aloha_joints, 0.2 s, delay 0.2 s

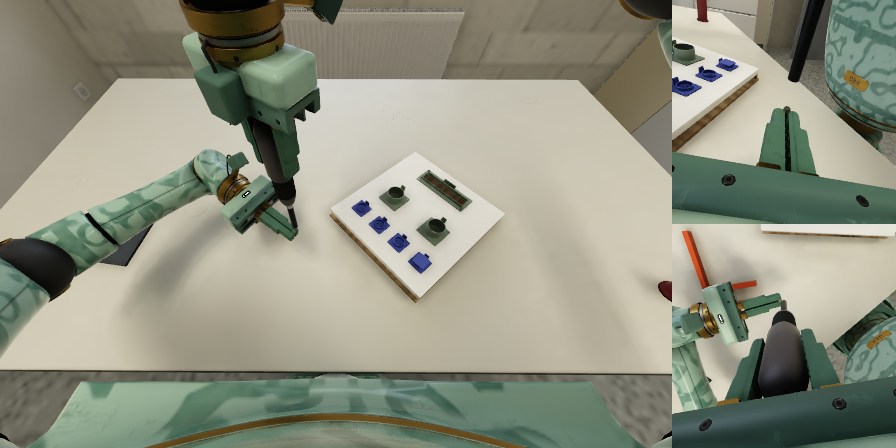R joints 125 1 -88 92 -103 111 -89, 399 73 298, 0 0 -100, -57 -82 0, 34. L joints 58 39 -65 83 -73 102 -128, 408 88 103, -56 -80 -19, -82 57 1, 2. Torso joints 249. Base. Head 0 58. Camera 174 0 508, 53 0 -85, 0 -100 0
[1.018, 0.676, -1.128, 1.456, -1.281, 1.773, -2.232, 0.02, 2.176, 0.009, -1.540, 1.598, -1.797, 1.941, -1.559, 0.31, 0.249, 0.000, 0.000, 0.000, 0.000, 1.013]

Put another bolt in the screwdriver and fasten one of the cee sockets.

[1.013, 0.678, -1.127, 1.459, -1.279, 1.769, -2.237, 0.00, 2.163, 0.008, -1.544, 1.607, -1.803, 1.929, -1.545, 0.00, 0.249, 0.000, 0.000, 0.000, 0.000, 1.013]
